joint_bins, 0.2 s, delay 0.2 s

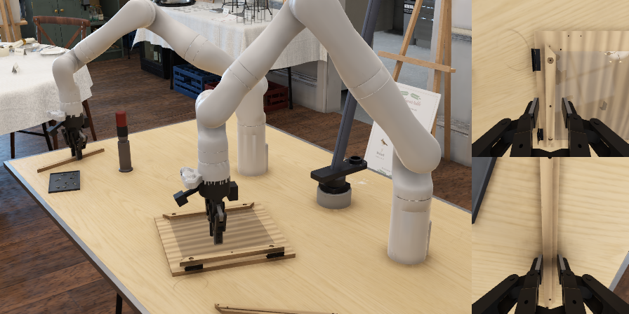R joints -50 59 -6 65 6 57 54, 486 -783 26, 0 0 -100, 19 -98 0, 22. L joints 34 37 4 99 -4 45 -8, 463 85 90, 0 0 -100, -33 -94 0, 37. Camera 1166 1222 821, -52 -77 -37, -83 56 -2

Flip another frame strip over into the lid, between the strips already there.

128 128 128 127 128 129 128 1 128 128 128 128 128 129 128 108
